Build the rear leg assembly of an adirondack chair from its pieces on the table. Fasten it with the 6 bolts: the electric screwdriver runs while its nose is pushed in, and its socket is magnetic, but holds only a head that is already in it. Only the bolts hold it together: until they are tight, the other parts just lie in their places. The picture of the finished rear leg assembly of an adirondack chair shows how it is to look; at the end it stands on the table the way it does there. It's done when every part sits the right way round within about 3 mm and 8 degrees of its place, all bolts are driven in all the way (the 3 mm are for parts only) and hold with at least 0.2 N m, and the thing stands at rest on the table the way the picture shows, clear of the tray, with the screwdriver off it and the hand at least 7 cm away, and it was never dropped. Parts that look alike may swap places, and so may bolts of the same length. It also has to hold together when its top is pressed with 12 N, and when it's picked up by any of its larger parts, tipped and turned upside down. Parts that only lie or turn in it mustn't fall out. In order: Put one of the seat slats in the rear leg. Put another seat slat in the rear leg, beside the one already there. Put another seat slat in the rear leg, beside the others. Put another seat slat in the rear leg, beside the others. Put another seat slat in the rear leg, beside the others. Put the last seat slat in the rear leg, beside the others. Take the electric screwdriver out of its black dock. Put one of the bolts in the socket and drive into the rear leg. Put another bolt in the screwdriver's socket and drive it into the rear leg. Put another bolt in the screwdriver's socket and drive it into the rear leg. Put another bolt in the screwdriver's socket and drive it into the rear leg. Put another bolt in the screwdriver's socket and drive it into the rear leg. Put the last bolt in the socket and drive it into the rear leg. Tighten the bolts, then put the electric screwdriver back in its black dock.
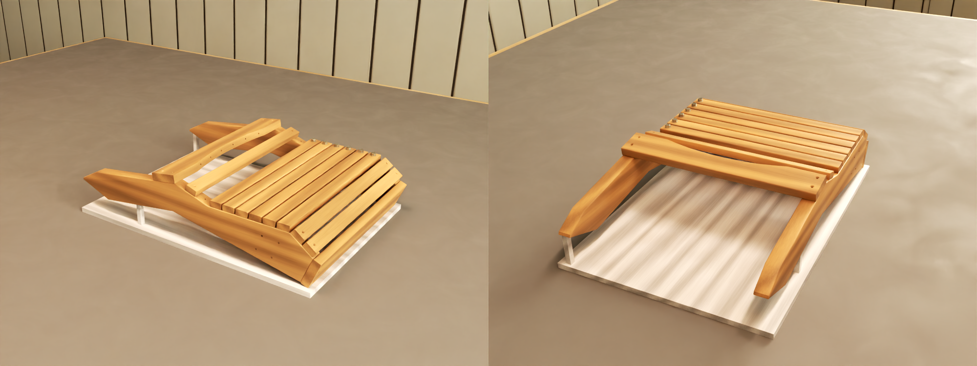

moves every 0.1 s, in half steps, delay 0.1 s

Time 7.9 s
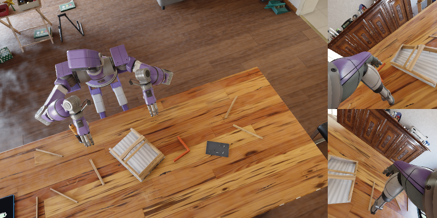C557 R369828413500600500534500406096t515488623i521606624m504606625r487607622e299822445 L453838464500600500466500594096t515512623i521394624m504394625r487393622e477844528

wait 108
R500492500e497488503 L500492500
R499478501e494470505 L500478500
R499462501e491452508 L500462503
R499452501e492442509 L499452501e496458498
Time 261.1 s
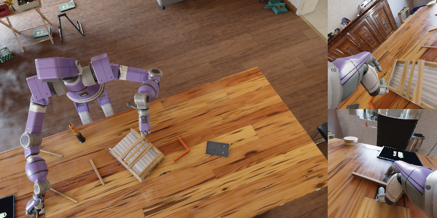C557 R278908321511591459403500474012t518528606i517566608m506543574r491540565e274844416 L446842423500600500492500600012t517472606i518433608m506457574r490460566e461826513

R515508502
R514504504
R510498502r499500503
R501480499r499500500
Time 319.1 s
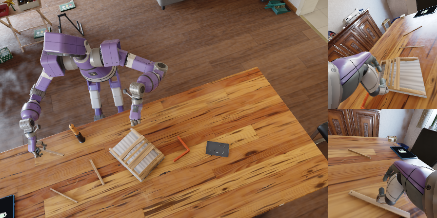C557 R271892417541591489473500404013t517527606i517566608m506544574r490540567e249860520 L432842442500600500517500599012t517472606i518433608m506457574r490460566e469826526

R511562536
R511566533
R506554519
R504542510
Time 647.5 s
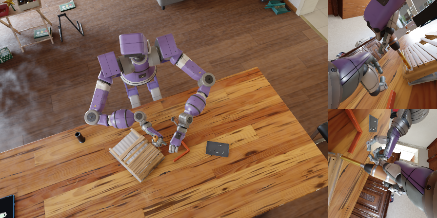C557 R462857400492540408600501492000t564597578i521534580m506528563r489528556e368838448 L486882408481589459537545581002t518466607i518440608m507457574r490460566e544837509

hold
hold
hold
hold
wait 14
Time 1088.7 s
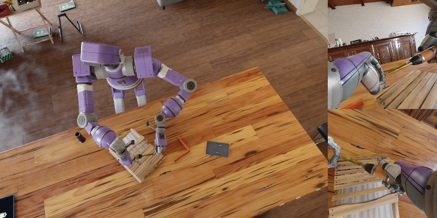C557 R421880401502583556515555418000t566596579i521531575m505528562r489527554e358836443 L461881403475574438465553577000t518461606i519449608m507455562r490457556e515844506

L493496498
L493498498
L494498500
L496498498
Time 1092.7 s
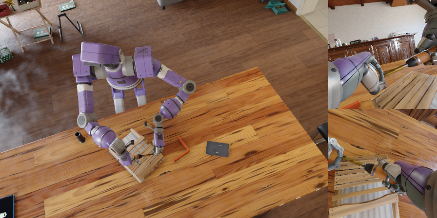C557 R421880401503583556515555418000t566596579i521531575m505528562r489527553e358837443 L458880402475574438465553577000t518461606i519449608m507455562r490457556e513846505

L510504502i501504498
hold
Lt500495497m500500501
hold
Lt500496498m500501501r500500501
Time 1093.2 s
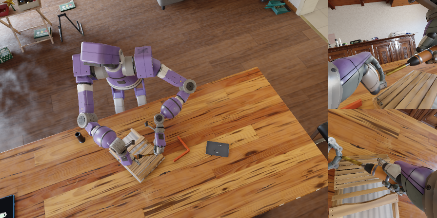C557 R421880401502583556515555418000t566596579i521531575m505528562r489527554e359836443 L460880402475574438465553577000t519461606i520448608m507455563r490457556e514846506

hold
Li500503498
hold
hold
hold
Lm500500501
hold
hold
hold
hold
hold
hold
hold
Lt499496497
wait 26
L504502502t500497499i500502499
L511504503t500499500i500501500
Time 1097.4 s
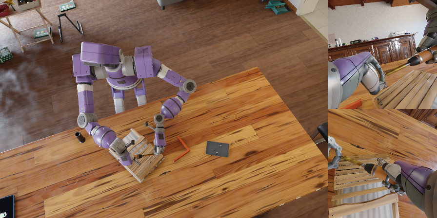C557 R421880401502583556515555418000t566596579i521531575m505528562r489527554e359836443 L460881403475574438465553577000t518461606i519448608m507456564r490457557e514845506

L522506507t500501500i500499500
L533508510t500502500i500498500e516476515
L536508511t500507501i499492500m500501503r500501503
L524506506t500505500m500501505r500502506
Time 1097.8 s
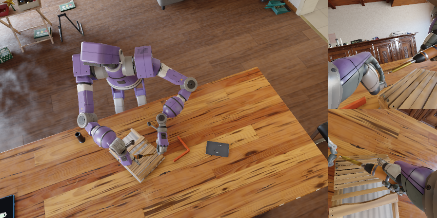C557 R421880401502583556515555418000t566596579i521531575m505528562r489527553e359836443 L466882404475574438465553577000t518463606i519446608m507456565r490457557e516842509

Lt499503500m499500506r500502507
Lm499500506r500501505
Lm500500502r500501504
Lm500500502
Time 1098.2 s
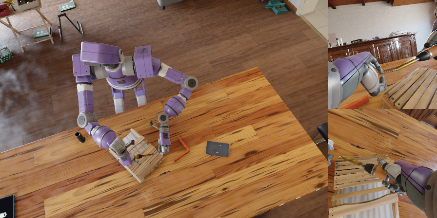C557 R421880401502583556515555418000t566596579i521531575m505528562r489527553e359836443 L467883404475574438465553577002t517466606i518440608m506456571r490459564e517841510

Lm500500502
hold
Lm500500502
hold
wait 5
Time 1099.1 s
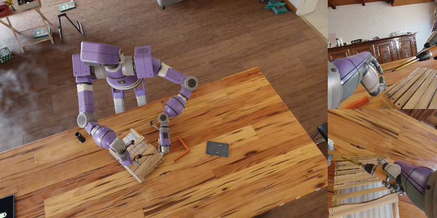C557 R421880401502583556515555418000t566596579i521531575m505528562r489527553e359836443 L467882404475574438465553577002t517466606i518440608m506457574r490460566e517841509

hold
hold
hold
hold
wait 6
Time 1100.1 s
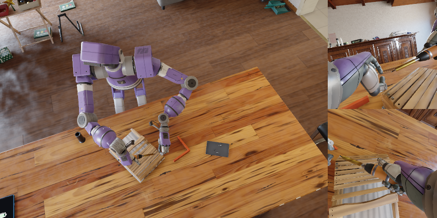C557 R421880401502583556515555418000t566596579i521531575m505528562r489527553e359836443 L467882404475574438465553577002t517466606i518440608m506457574r490460566e517841509

hold
hold
hold
hold
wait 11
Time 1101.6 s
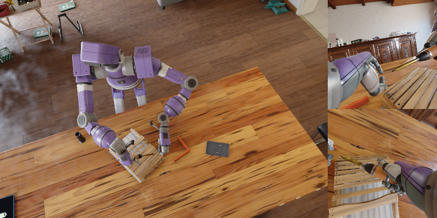C557 R421880401502583556515555418000t566596579i521531575m505528562r489527553e359836443 L467882404475574438465553577002t517466606i518440608m506457574r490460566e517841509

hold
hold
hold
hold
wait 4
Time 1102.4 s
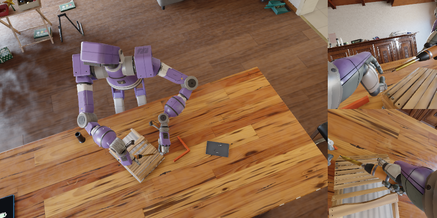C557 R421880401502583556515555418000t566596579i521531575m505528562r489527553e359836443 L467882404475574438465553577002t517466606i518440608m506457574r490460566e517841509

hold
hold
Le498506504
Le489524518
Le478542530
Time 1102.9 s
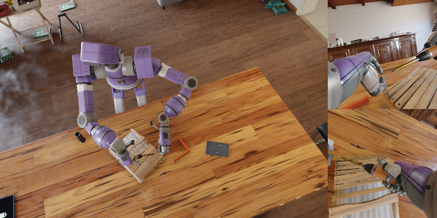C557 R421880401502583556515555418000t566596579i521531575m505528562r489527553e359836443 L467882404475574438465553577002t517466606i518440608m506457574r490460566e516843511

Le470550535
Le464554535
Le460554533
Le454556533
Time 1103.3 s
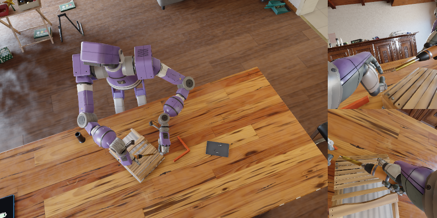C557 R421880401502583556515555418000t566596579i521531575m505528562r489527553e359836443 L467883404475575438465552578002t517466606i518440608m506457574r490460566e509854518

Le449554530
Le448550525
Le443548524
Le442546519
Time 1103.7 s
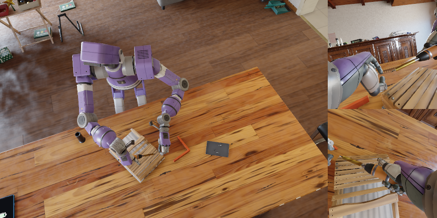C557 R421880401502583556515555418000t566596579i521531575m505528562r489527553e359836443 L467882404475574438465553578002t517466606i518440608m506457574r490460566e502862522

Le457530512
hold
hold
hold
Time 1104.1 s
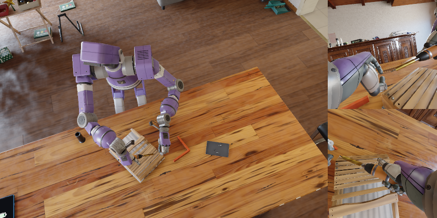C557 R421880401502583556515555418000t566596579i521531575m505528562r489527553e359836443 L467882404475574438465553577002t517466606i518440608m506457574r490460566e493868525

hold
hold
R503496500497496500500 L504500502
R508492500492490500500 L514502504
R515486502484482501500 L522506507502502496500
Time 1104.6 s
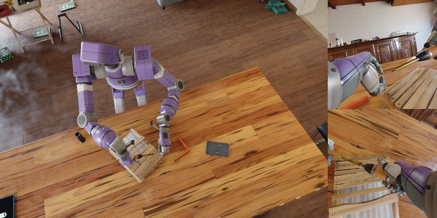C557 R421880401502583556516555418000t566596579i521531575m505528562r489527553e359836443 L467883405475574438465553577002t517466606i518440608m506457574r490460566e494868525

R520482504480476502500 L528508510503506492500
R524480506477472502500 L529502514505512488500
R527480506474470501500 L529496520507516481500
R525480507474470501500 L524490524507520475500
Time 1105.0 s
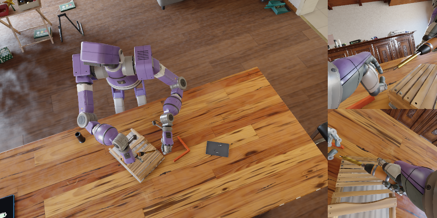C557 R424878401493589544528544415000t566596579i521531575m505528562r489527553e359835443 L472884407476577440471553580002t517466606i518440608m506457574r490460566e500863526

R524482506474472501500 L515486526509522474500
R524482506476472500500 L511484528509522474500
R522482507476470500500 L510482529509520474500
R522480507476470500500 L511484528508520476500
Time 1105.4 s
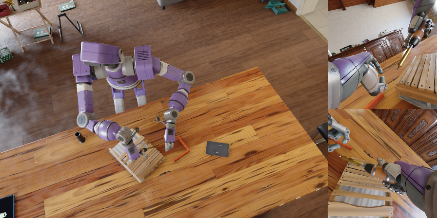C557 R429874402484596522548528417000t566596579i521531575m505528562r489527553e358835442 L476881413484584449496551586002t517466606i518440608m506457574r490460566e516845527

R522480507476472503500 L513484526508520476500
R524480506474472501500 L509490522507516481500
R522482507476470500500 L505498514505510488500
R522482507476470500500 L502508509502506493500
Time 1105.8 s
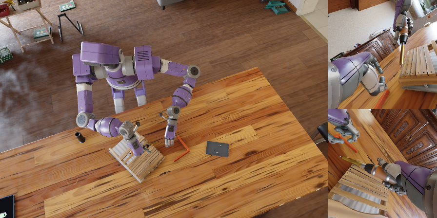C557 R433871403480598504562516423000t566596579i521531575m505528562r489527553e358834442 L479879417491588454512547588002t517466606i518440608m506457574r490460566e521834526

R519482507477472502500 L501516504
R522482507476472503500e492490494 L501518501
R522484507474470501500
R522484507476470500500
